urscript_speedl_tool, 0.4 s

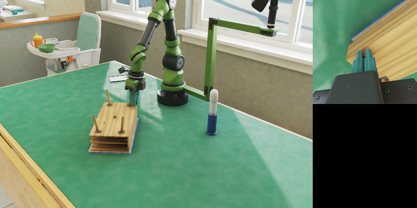R -104 618 1336, -11 99 1, -47 -4 -88, 6. Camera 717, 0 42 91, 100 0 0

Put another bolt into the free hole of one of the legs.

speedl(in_tool([-0.007, -0.003, -0.002, 0.00, 0.00, 0.00]), a=5)
rq_move(255)
